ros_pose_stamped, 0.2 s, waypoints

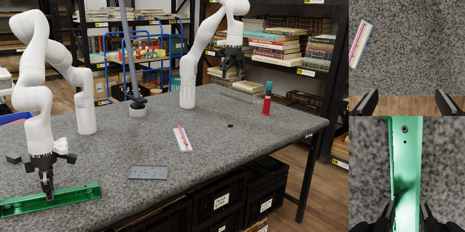R 547 -635 56, 2 0 -100, 96 -28 2, 36. L 479 256 297, 0 0 -100, 0 100 0, 85. Camera 1412 -773 628, -75 55 -37, 59 81 1
right_pose: {position: {x: 0.5474, y: -0.6354, z: 0.0559}, orientation: {x: 0.801, y: 0.599, z: 0.007, w: 0.007}}
right_gripper: {position: 0.0358}
left_pose: {position: {x: 0.4793, y: 0.2559, z: 0.2975}, orientation: {x: 0.000, y: -1.000, z: 0.000, w: 0.000}}
left_gripper: {position: 0.0854}

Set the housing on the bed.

right_pose: {position: {x: 0.5474, y: -0.6354, z: 0.0604}, orientation: {x: 0.801, y: 0.599, z: 0.007, w: 0.007}}
right_gripper: {position: 0.0001}
left_pose: {position: {x: 0.4794, y: 0.2558, z: 0.2975}, orientation: {x: 0.000, y: -1.000, z: 0.000, w: 0.000}}
